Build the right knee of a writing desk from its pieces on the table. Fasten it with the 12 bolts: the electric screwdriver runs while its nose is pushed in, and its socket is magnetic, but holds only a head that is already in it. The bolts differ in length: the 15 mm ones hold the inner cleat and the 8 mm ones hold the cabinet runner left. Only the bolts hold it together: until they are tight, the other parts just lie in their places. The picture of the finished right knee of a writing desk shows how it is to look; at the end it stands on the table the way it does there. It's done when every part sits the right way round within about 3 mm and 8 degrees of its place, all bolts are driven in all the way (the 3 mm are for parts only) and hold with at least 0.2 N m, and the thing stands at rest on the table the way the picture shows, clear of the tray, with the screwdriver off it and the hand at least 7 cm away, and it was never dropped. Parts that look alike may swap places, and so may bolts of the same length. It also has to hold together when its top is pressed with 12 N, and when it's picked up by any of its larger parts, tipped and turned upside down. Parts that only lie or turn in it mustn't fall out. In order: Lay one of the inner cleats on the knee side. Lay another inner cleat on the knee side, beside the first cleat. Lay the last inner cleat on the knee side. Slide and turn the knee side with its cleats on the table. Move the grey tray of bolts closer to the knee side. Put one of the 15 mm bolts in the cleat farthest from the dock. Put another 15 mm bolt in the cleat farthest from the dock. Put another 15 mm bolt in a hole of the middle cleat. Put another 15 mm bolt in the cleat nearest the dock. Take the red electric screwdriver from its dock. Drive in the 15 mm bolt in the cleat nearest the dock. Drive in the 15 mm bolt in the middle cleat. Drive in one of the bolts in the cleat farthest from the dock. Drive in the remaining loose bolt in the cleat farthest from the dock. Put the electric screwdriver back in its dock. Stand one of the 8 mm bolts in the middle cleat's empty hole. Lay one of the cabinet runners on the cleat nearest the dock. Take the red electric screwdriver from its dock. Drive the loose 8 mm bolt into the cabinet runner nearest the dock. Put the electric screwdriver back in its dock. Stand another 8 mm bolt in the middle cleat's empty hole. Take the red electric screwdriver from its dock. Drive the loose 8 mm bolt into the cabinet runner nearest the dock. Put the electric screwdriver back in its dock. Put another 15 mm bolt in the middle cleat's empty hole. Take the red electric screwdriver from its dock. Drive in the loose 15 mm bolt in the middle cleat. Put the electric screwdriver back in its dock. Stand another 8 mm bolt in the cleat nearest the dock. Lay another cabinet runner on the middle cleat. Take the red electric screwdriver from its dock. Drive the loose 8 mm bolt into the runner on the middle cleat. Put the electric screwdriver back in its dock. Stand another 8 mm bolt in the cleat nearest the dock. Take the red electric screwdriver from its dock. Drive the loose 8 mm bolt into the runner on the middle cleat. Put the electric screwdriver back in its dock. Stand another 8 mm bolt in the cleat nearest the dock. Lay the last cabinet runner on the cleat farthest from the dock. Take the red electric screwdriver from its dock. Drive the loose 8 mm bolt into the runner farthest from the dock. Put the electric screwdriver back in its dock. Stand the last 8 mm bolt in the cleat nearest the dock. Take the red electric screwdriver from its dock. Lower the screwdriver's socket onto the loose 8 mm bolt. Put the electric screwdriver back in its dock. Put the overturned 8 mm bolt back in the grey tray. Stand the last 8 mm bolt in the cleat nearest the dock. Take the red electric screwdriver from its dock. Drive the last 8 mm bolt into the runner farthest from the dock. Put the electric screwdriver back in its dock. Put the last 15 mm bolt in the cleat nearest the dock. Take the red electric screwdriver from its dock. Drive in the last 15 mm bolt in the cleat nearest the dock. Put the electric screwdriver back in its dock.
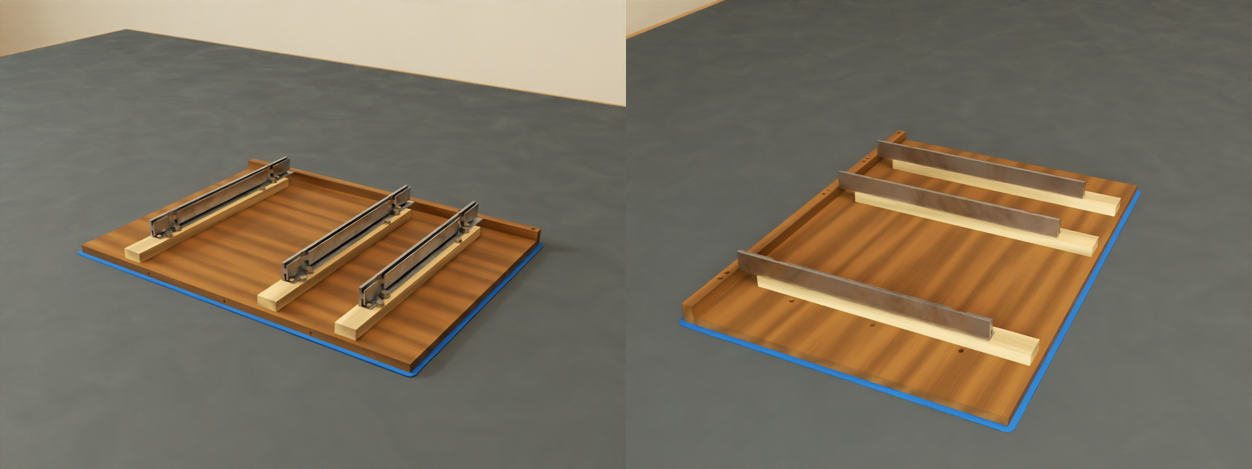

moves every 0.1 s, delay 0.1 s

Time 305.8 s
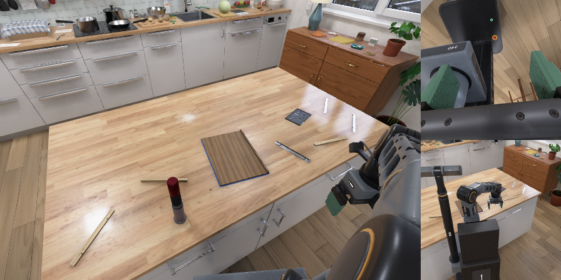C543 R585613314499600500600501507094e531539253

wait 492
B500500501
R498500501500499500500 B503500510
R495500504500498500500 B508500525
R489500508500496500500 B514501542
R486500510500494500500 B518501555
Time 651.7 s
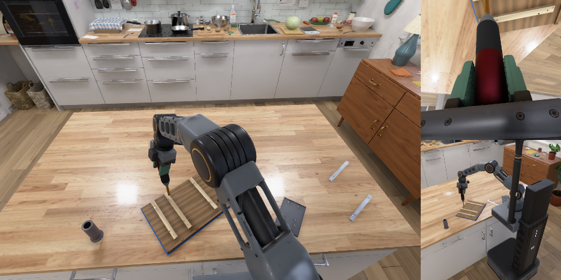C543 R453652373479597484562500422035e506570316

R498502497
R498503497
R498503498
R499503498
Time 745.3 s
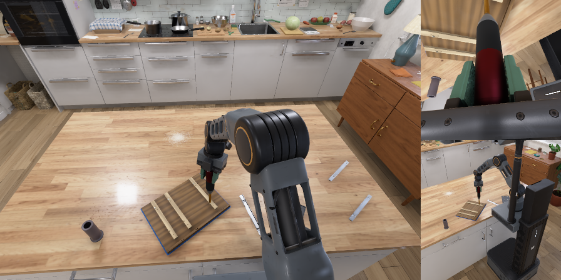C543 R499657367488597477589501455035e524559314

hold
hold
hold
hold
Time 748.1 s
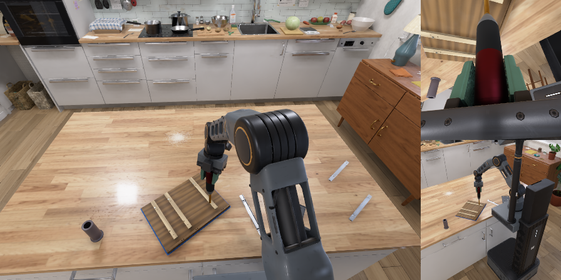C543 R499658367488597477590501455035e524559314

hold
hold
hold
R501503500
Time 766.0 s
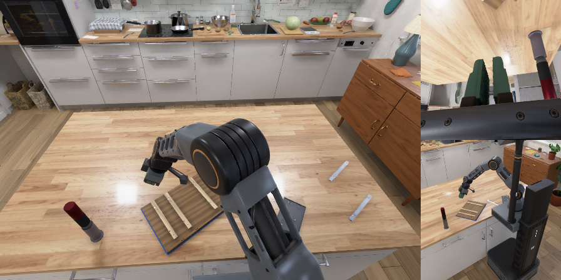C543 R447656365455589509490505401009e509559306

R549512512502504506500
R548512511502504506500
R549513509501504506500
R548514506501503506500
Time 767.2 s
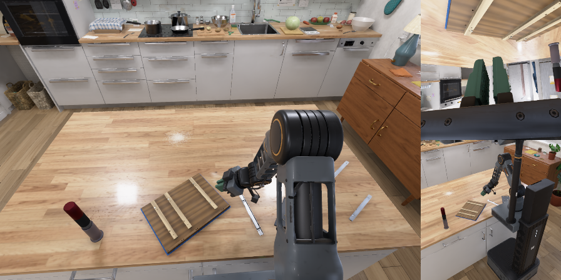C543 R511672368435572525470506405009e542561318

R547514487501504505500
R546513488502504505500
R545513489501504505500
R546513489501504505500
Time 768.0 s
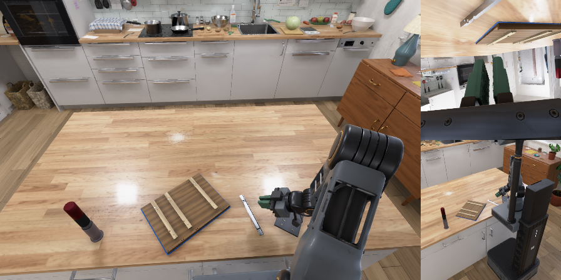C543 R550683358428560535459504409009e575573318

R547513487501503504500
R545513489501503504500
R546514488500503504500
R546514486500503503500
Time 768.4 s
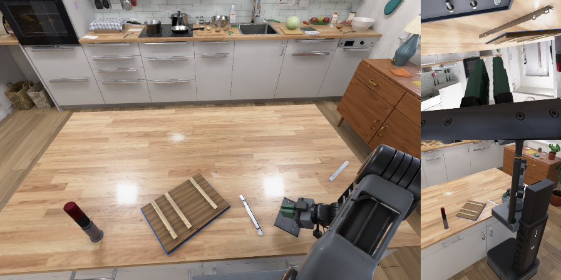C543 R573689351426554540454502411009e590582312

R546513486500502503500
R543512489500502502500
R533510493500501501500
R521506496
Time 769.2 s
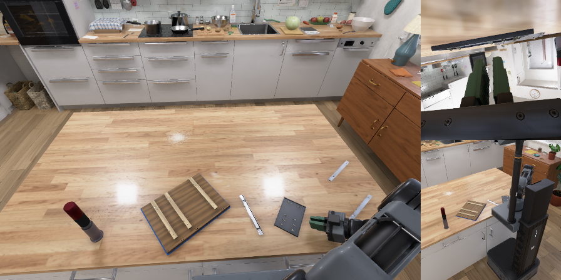C543 R599696344424550543451500413009e604596303

hold
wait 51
R495501503
R487503507500501500500
R478505512
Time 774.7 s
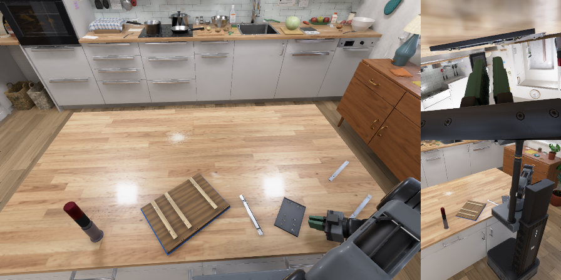C543 R597696345424550543451500413009e604596303

R473505514501501500500
R476506513
R484507510500501500500
R492508506
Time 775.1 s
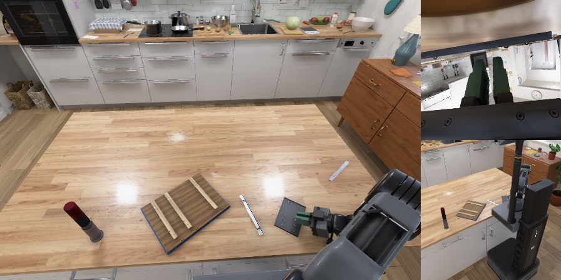C543 R587699351425549544450501414009e600596309

R498507503
R500504501
hold
hold
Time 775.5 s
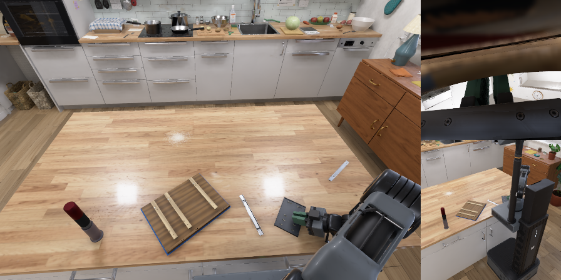C543 R586701352425549544449500414009e599598311

hold
hold
hold
R500500499
R501500499500500500491
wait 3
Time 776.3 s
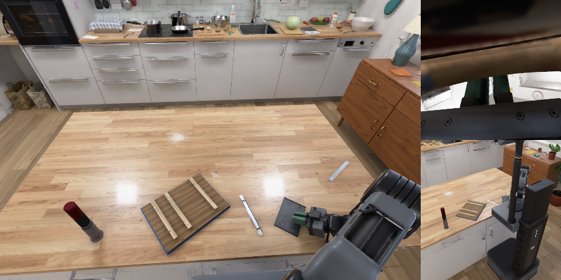C543 R586701352425549544449501414009e599598310

hold
hold
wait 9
R500493499
R499484499
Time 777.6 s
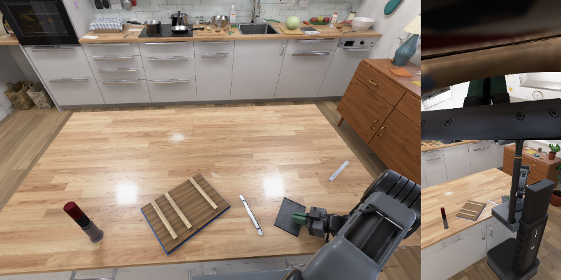C543 R586701351425549544449500414005e599598310

R492478499499499500500
R483478499497496500500
R469485497492491500500
R457493496487486499500
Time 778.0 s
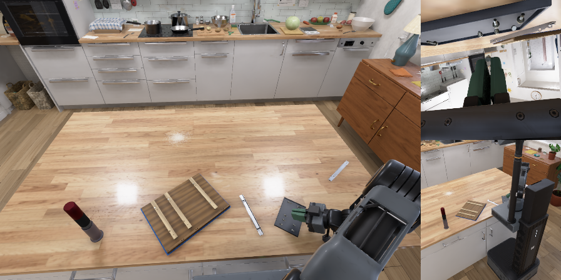C543 R581693351424551539453498412005e596590310

R452498494484482496500
R451499493483479493500
R453499492483478490500
R454500491484477486500
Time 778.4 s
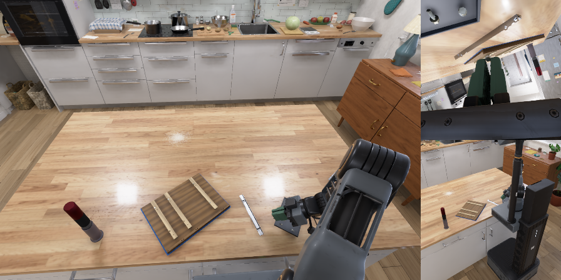C543 R560692348422563504478478405005e583583319

R456500492487477483500
R457499493489477481500
R459500495493477479500
R461502496496477478500
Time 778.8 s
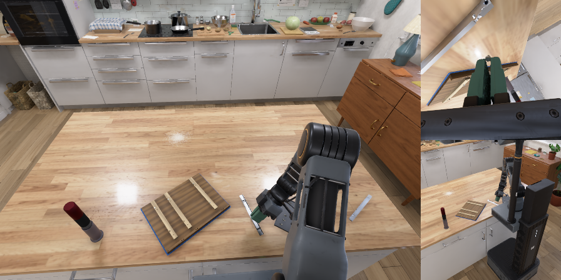C543 R540691344447578466503462408005e561576327

R461502497500477478500
R460501498504478478500
R458500499508478479500
R457500500511479481500
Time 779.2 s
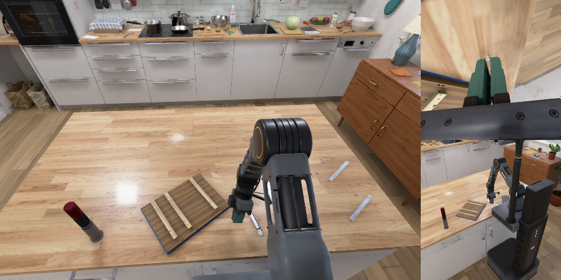C543 R523692343490590457521460411005e536572328

R455500501514481485500
R453500501515482488500
R453498502516483492500
R454497503516485496500
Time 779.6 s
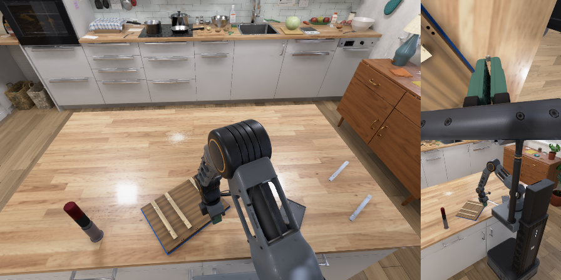C543 R503692343520596478539472412005e513570320

R453498502516487499500
R452499502515488501500
R452499501513489503500
R455497501510491504500
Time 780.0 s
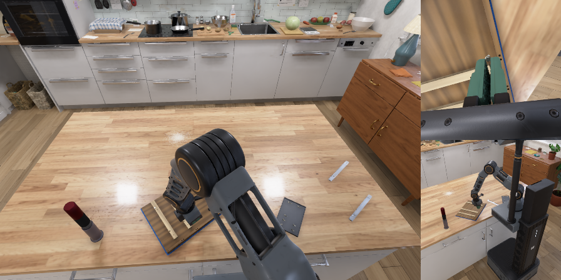C543 R483691344523597506556491418005e500569311

R466498501506494503500
R477499501503497502500
R489500500
R497500500
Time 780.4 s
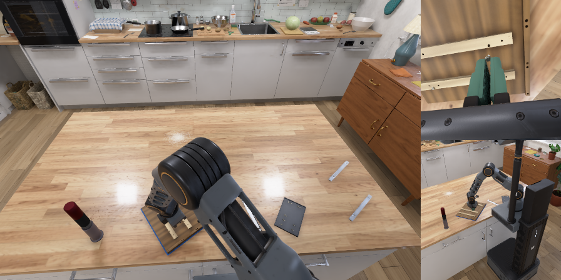C543 R469691345519597515562500422005e493571306

hold
hold
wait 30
R500503500
R501510500
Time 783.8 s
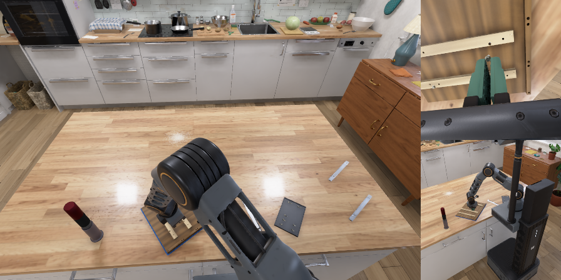C543 R469691345519597515562500422005e493571306

R502517501
R502519502
R501518502
R501513501
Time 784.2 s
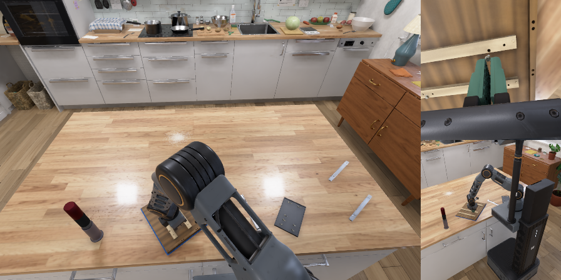C543 R470698345519597515562500422005e491575309

R501508501
hold
hold
hold
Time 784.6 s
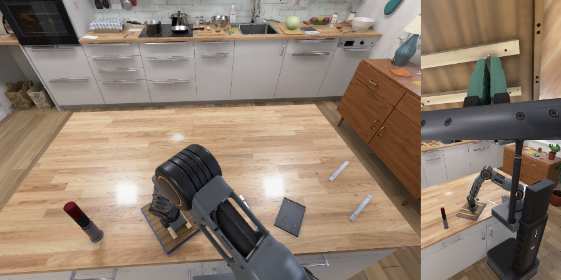C543 R470701345519597515562500422005e490578310

R500500500
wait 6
R500501499
R499502499
R499503500
R499503500
R500503500
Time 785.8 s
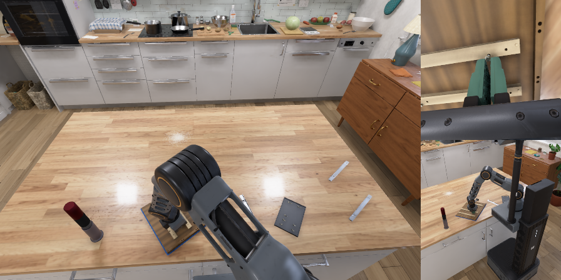C543 R470702345519597515562500422005e489579310

hold
R500501500
hold
hold
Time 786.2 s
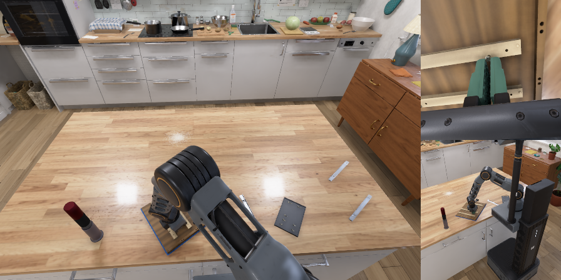C543 R469703345519597515562500422005e489580310

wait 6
R501500499
hold
R501501500
hold
hold
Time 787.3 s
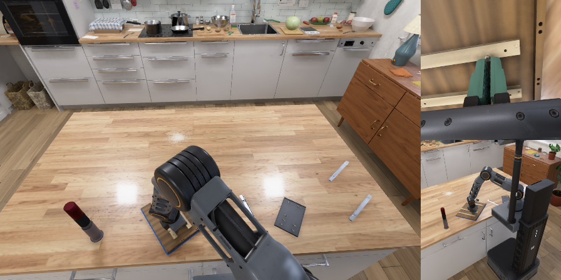C543 R470703345519597515562500422005e489580310

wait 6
R500500499500500500515
R500500499500500500508
hold
hold
hold
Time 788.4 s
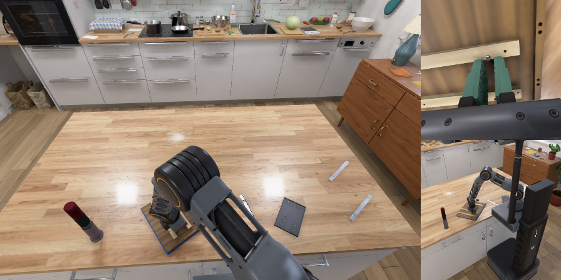C543 R470703345519597515562500422014e489580310

hold
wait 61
R499495500
R497489499500500500528
R501482498
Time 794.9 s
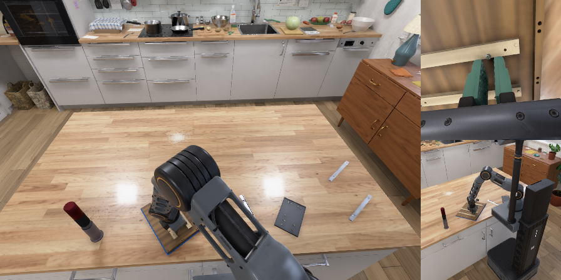C543 R469702345519597515562500422013e489579310

R508475498499500499500
R524478499497502497500
R543486501495503496500
R553492501493503496500
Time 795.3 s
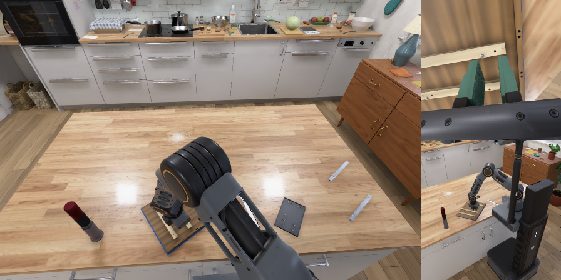C543 R476693344522597512561496421026e494572308

R553494501493503496500
R552494501492503496500
R552494503492503496500
R552494502492503498500
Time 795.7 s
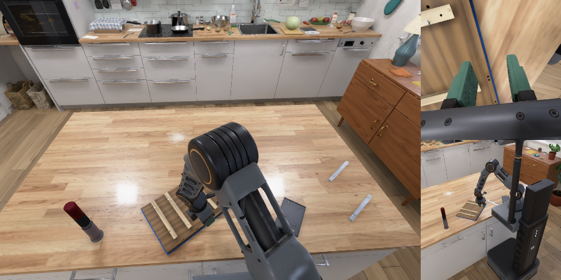C543 R500690345527596500557484419041e505567313

R550492501492504499500
R550492500492504500500
R551493501492504501500
R552494502492504502500
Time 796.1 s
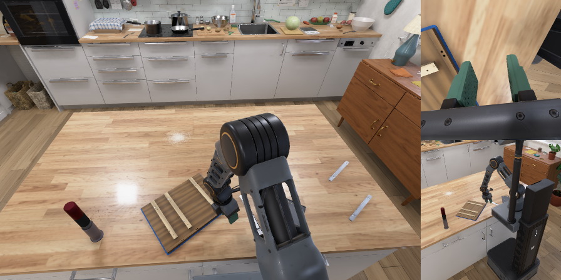C543 R522687345527596487553474419041e519563317

R550494503493504503500
R550494503494503504500
R550495503495503505500
R549497504496503506500
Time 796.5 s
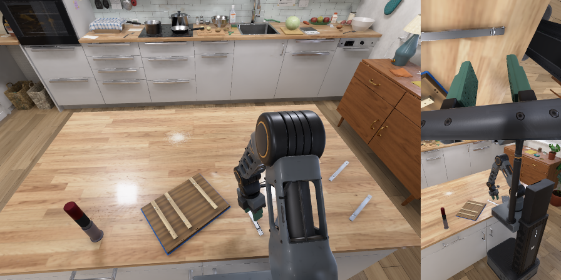C543 R544684346520595476550469419041e534562319

R548498505497503506500
R548499505498502506500
R550499504499502507500
R552500503500501507500
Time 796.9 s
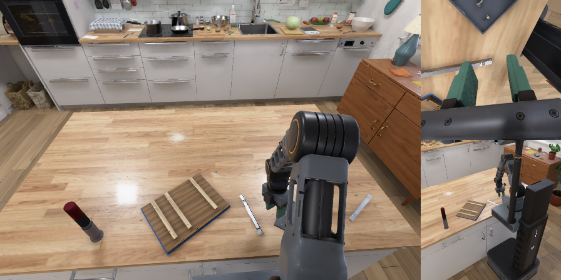C543 R565683348509595471550471418041e550563320

R553501504501500506500
R552502504503500506500
R550502503504499506500
R551501503504498505500
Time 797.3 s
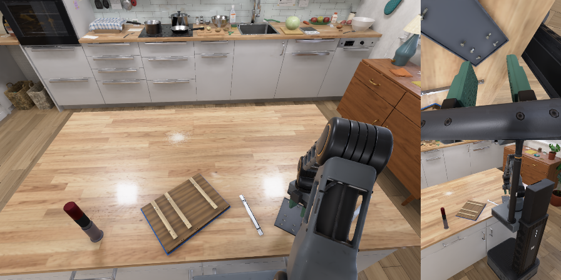C543 R588684350498597474552479417041e565567318

R551502503504498503500
R552504504506498503500
R550505505506497502500
R549505505506497501500
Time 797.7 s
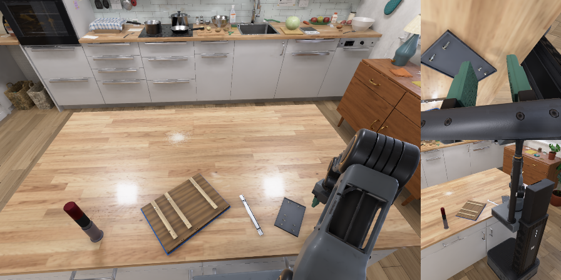C543 R607685351493598480555487418041e578573316

R551506506507497500500
R552506505508497499500
R553505504508497497500
R551505503507498496500
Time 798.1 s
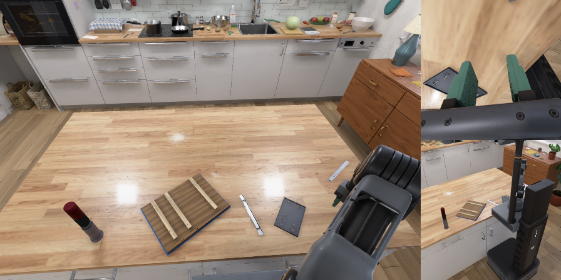C543 R632688353493599491560497420041e589582313

R549506503507498495500
R539506504505498496500
R526503505503499497500
R513501504502500498500
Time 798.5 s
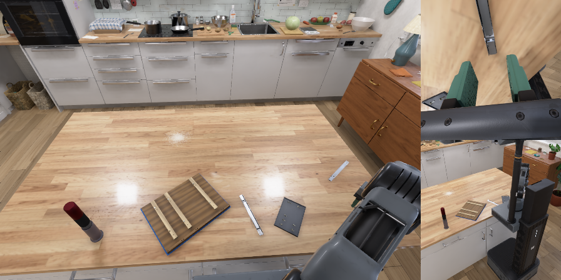C543 R651690355498600499562501421041e597592311

R505500502
hold
hold
hold
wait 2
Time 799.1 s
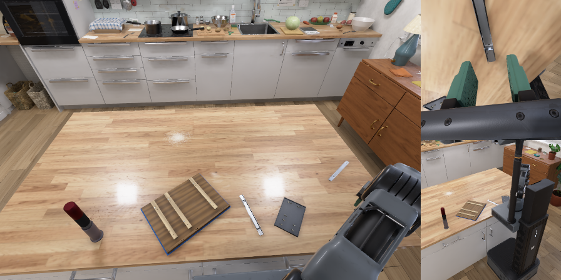C543 R654690355500600501562501421041e598594310

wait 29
R501502501500500500480
R506507504
R511514507
R515521510
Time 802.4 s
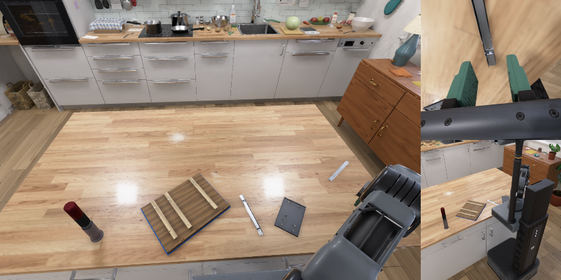C543 R655692357500600501562501421041e599597311

R515524511
R509523507
R504519503
R502513501
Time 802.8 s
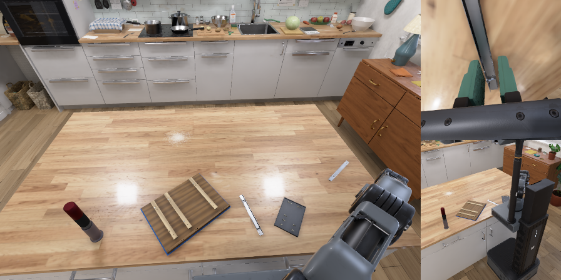C543 R660702360499600500562501421021e601614312

R501507501
R500503500
hold
hold
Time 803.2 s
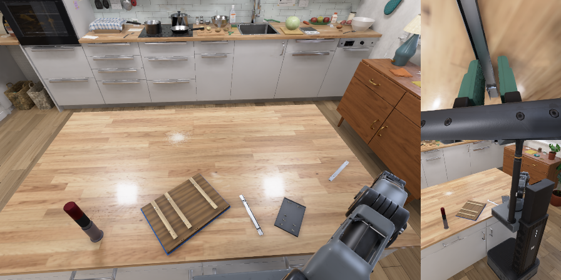C543 R661704360500600501562501421021e601619312

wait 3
R499501501
R498501502
R498501502
R499501502
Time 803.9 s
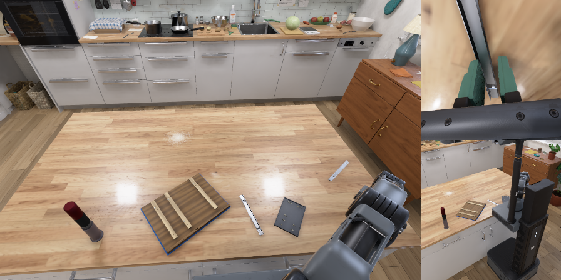C543 R660704361500600501562501421020e601618313

R499501502
R499502502
R498502502
R498502502
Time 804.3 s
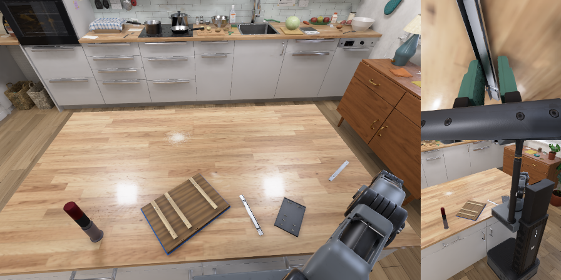C543 R660705362500600501562501421021e600619313

R498503502
hold
R499501501
hold
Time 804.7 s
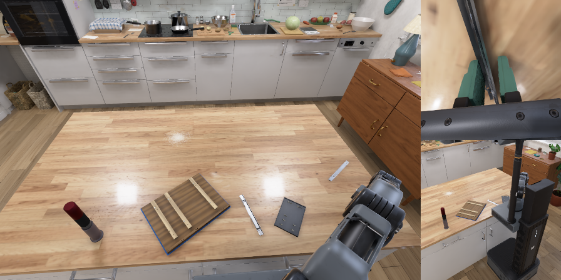C543 R659706362499600501562501421021e600620313

R499499502
R499499503
R498499503
R499499502
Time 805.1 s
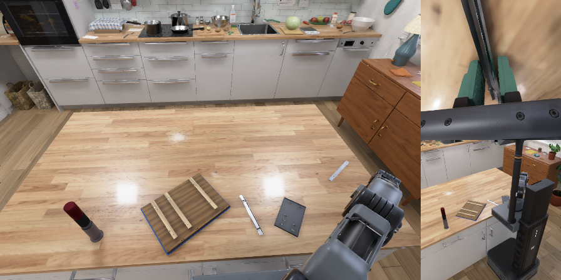C543 R659706363500600501562501421021e600620314

hold
hold
hold
hold
